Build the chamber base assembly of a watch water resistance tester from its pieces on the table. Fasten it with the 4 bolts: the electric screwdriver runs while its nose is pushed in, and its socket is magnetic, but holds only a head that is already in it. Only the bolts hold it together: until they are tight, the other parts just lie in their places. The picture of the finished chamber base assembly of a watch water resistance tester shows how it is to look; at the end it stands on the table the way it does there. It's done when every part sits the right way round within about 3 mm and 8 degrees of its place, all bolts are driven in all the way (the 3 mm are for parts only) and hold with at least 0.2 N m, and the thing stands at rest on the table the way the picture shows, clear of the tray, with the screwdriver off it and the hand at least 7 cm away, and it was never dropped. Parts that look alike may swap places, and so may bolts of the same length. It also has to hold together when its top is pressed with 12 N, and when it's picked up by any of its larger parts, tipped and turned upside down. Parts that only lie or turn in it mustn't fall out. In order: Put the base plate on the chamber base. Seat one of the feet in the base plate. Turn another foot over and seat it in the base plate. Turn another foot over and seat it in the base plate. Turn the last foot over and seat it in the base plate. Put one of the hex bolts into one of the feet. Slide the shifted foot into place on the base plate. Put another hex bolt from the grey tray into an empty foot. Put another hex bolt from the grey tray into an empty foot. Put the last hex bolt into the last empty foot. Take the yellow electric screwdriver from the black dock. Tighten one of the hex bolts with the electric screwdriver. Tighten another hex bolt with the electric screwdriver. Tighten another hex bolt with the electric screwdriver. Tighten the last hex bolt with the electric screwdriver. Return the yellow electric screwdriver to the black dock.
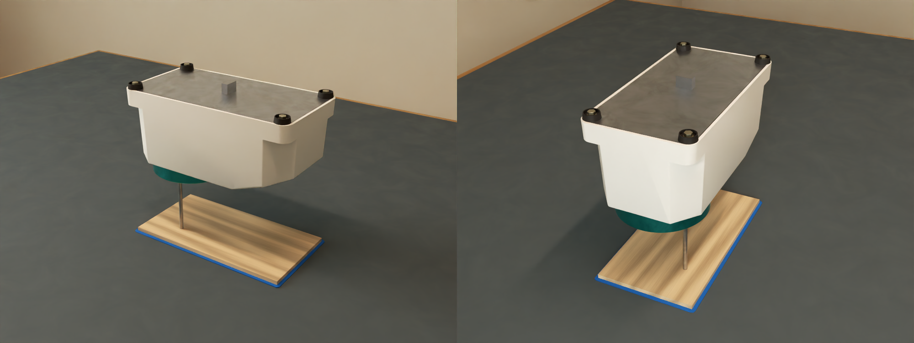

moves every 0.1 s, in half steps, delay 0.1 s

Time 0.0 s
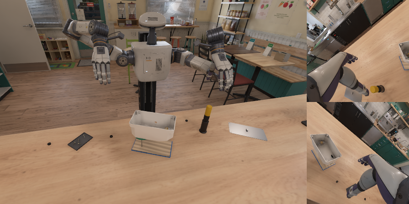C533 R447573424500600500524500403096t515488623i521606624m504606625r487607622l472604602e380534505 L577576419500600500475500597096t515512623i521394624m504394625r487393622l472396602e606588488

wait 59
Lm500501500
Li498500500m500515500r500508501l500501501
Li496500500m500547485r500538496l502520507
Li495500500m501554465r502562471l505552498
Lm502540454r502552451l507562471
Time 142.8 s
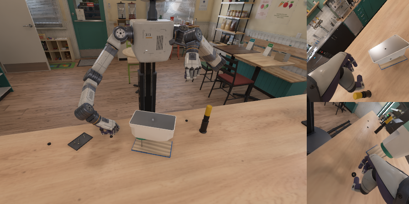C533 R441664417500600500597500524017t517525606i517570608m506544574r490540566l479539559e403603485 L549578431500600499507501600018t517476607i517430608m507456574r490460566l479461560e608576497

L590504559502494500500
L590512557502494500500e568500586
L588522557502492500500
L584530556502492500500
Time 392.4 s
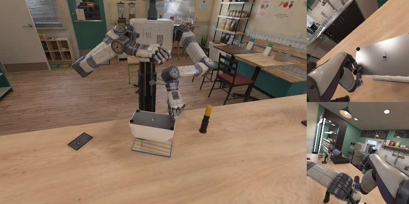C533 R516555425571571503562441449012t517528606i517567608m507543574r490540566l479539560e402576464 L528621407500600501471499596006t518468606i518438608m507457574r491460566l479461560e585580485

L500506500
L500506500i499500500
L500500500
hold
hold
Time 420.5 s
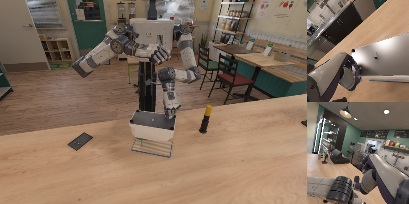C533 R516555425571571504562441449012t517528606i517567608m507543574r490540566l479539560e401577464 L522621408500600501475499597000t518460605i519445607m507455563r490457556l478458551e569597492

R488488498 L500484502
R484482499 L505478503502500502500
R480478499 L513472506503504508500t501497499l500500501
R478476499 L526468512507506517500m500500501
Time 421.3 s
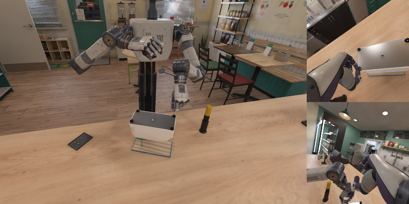C533 R508546424571571503562440449012t517528606i517567608m507543574r490540566l479539560e397573465 L531611413478597509485487598000t518459605i519445607m507455563r490457556l478458551e578597494

R473474498 L573466537519520554500
R473474498 L571468537519520554500e559498537
R473474498 L568470536518520552500t500498499m500500501
R478480499 L562470533516518548500
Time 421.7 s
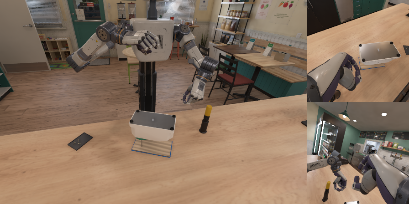C533 R502541424571571503562440449012t517528606i517567608m507543574r490540566l479539560e394570466 L544603422446580526506473596000t518459605i519446607m507455564r490457557l478458552e594596502

R488488498 L553476528514516540500
R502500500 L542482522511512531500
R518518501 L529486516508508523500
R535536503 L518492509504506515500
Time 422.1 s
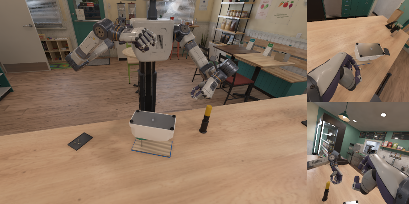C533 R501539424571571503562440449012t517528606i517567608m507543574r490540566l479539560e393569466 L554598428431561539524469592000t518459605i519446607m507455564r490457557l478458552e599596506

R553552504 L509496505
R567564504
R576572504
R578576504
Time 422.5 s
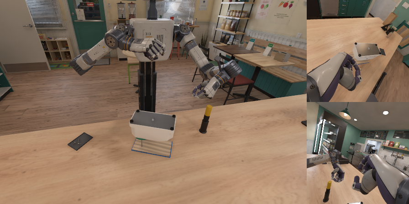C533 R512551424570571504562441449012t517528606i517567608m507543574r490540566l479539560e399574464 L555597429429557541528469591000t518459605i519446607m507455564r490457557l478458552e600596506

R578576504
R577576502
R576576504
R574576507
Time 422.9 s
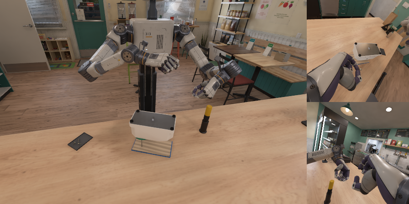C533 R531569425570571504562441449012t517528606i517567608m507543574r490540566l479539560e412585462 L555597429429557541528469591000t518459605i519446607m507455564r490457557l478458552e600596506

R570570505
R563562504
R553552504
R545546505
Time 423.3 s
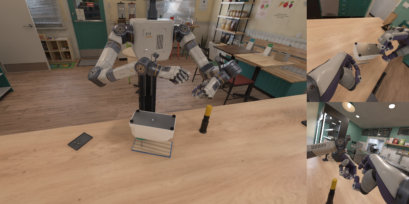C533 R543581426570571504562441449012t517528606i517567608m507543574r490540566l479539560e421591463 L555597429429557541528469591000t518459605i519446607m507455564r490457557l478458552e600596506

R535536503
R527528502
R520520501
R514516500
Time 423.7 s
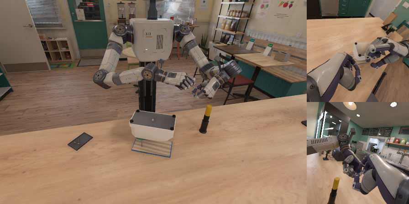C533 R550588427570571504562441449012t517528606i517567608m507543574r490540566l479539560e428596464 L555597429429557541527469591000t518459605i519446607m507455564r490457557l478458552e600596506

R508510501
R504506501
hold
hold
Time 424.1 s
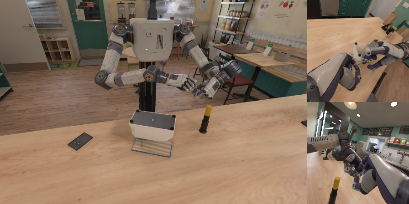C533 R552590427571571504562440449012t517528606i517567608m507543574r490540566l479539560e429597465 L555597429429557541527469591000t518459605i519446607m507455564r490457557l478458552e600596506

R500500500 Li501503498
hold
hold
hold
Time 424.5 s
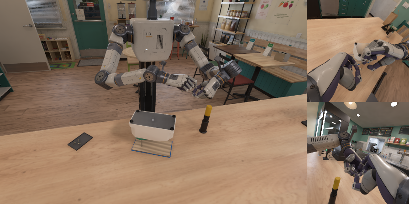C533 R552590427571571504562440449012t517528606i517567608m507543574r490540566l479539560e430597465 L555597429429557541527469591000t518459605i519446607m507455564r490457557l478458552e600596506

hold
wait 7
R502500500498498500500
R504504499494494499500
R506506499488490498500
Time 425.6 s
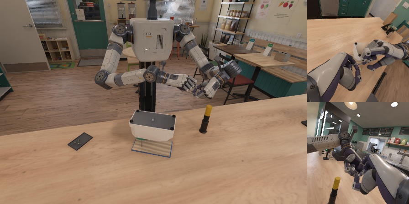C533 R552591427571571503563439452012t517528606i517567608m507543574r490540566l479539560e429596464 L555597429429557541527469591000t518459605i519446607m507455564r490457557l478458552e600596506

R510510500480484499500
R512512502475482498500
R514512500477486497500e499476482
R512512498486492498500 Lt501498500
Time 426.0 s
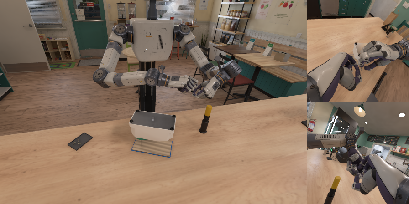C533 R555593427571570500567432469012t517528606i517567608m507543574r490540566l479539560e429592461 L555597429429557541527469591000t518459605i519446607m507455564r490457557l478458552e600596506

R510510498494496499500
R506508499498498500500
R504504501
R502502500 Lt500498499
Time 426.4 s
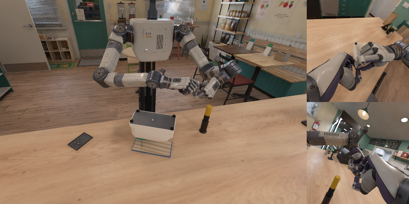C533 R556594427571570499567431472012t517528606i517567608m507543574r490540566l479539560e430591460 L555597429429557541527469591000t519459606i519446607m507455564r490457557l478458552e600596506

R502502500
hold
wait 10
Rt501504500i501495500
hold
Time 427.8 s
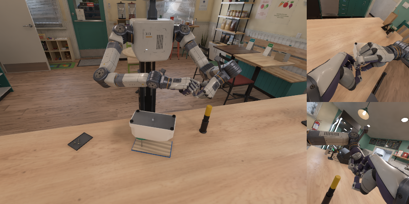C533 R556595427571570500567431472012t517528606i517567608m507543574r490540566l479539560e430591460 L555597429429557541527469591000t519459606i519446607m507455564r490457557l478458552e600596506

Ri500495500
Rt500502500i500495500
Ri500495500
Rt500497500i501495500
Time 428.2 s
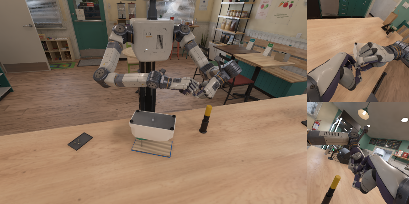C533 R556595427571570500567431472005t518532606i518560608m507543574r490540566l479539560e430591460 L555597429429557541527469591000t519459606i519446607m507455564r490457557l478458552e600596506

Ri501495500
Ri501494499 Li500503499
Ri501494499
Rt500501500i500498498 Lt501497498
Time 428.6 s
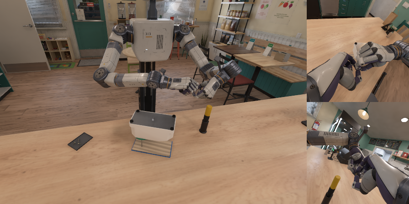C533 R556594426571570499567431472005t518529606i519555609m507543574r490540566l479539560e430591460 L555597429429557541528469591000t518460606i519446607m507455564r490457557l478458552e600596506

Rt500505499i500497497m500500498r500500498l500500498
Ri500497498m500500497r500500497l500500497
Rm500500497r500500497
Rt500502499i500497499m500500497r500500497l501500498
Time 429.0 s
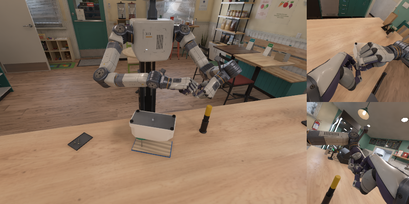C533 R556595427571570500567432472000t518533605i519553607m507543571r490540563l479539557e430591460 L555597429429557541527469591000t518460606i519446607m507455564r490457557l478458552e600596506

Rt500502499m500500497r500500497l501501498
Ri500496499m500500497r500500497l500500498
Rm500500497r500500497l500500498
Rt500502500m500500497l500500498
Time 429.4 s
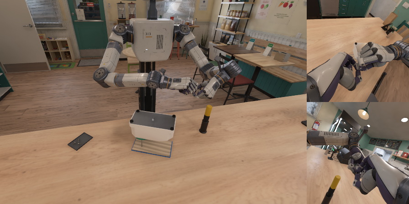C533 R556595427571570500567431472000t518534605i519552607m507544567r490540560l479540554e430591460 L555597429429557541527469591000t518460606i519446608m507455564r490457557l478458552e600596506

Ri501497499r500501498
Rt500503499i501496498m500501498l500501499
Rl500501499
Rr499501499
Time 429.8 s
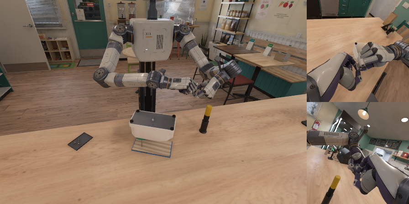C533 R556595427571570500567431472000t518535605i520551607m507544565r490541558l479541553e430591460 L555597429429557541527469591000t518460606i519446607m507455564r490457557l478458552e600596506

hold
Lt500499499i500501499
Rt500502500 Lt500501500i500499500
Lt500503500i500497500
Lt500505500i499495500
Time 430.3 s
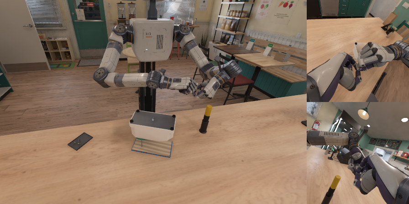C533 R556595427571570500567431472000t518535606i520551607m507545564r490542558l479541552e430591460 L555597429429557541527469591000t518461606i519445607m507455564r490457557l478458552e600596506

Lt500508502i499493500m500501503r500501502l500501502
Lt500506501m500501505r500502504l500501504
Lt500503500m500500506r500500504l500501502
Lm500500506r500500504l501502503
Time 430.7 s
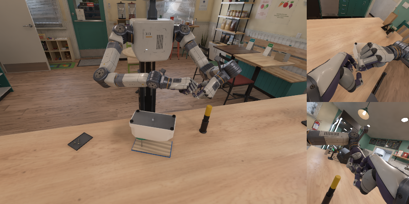C533 R556595427571570500567432472000t517535606i520551607m507545564r490542558l479541552e430591460 L555597429429557541527469591006t518468607i518438607m507456568r490459560l478460554e600596506

Ll501501503
Lm499501503r500500502l501501503
Lr500500502
Ll500500502
Lr500501501
Lr500501501
hold
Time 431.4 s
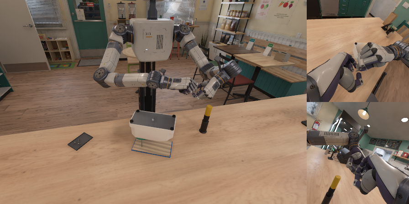C533 R556595427571570500567431472000t517535606i520551607m507545564r490542558l479541552e430591460 L555597429429557541527469591006t518468606i518438607m506457574r490460566l479461559e600596506

Lr500501501
Rt501503499
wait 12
R498498500 L502498498
R494494501 L506496497
